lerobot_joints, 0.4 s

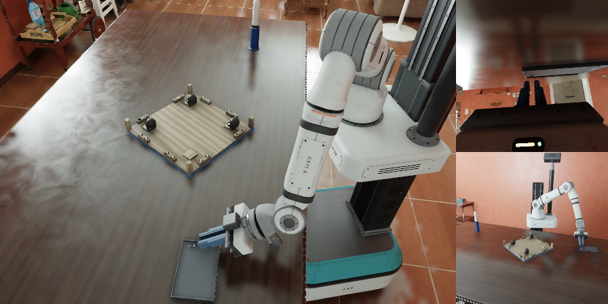R joints -49 53 107 -106 51 -23, 584 342 33, 84 -17 -51, 20 98 0, 9. Torso joints 455. Base. Camera 612 829 776, -13 -72 -68, -99 17 0
{"j1.pos": -48.6, "j2.pos": 52.5, "j3.pos": 106.6, "j4.pos": -106.5, "j5.pos": 51.4, "j6.pos": -23.3, "grip.pos": 9, "t1.pos": 455.0, "forward.pos": 0.0, "left.pos": 0.0, "turn_left.pos": 0.0}

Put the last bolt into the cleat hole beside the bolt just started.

{"j1.pos": -48.5, "j2.pos": 53.9, "j3.pos": 103.6, "j4.pos": -101.7, "j5.pos": 52.4, "j6.pos": -25.7, "grip.pos": 9, "t1.pos": 455.0, "forward.pos": 0.0, "left.pos": 0.0, "turn_left.pos": 0.0}
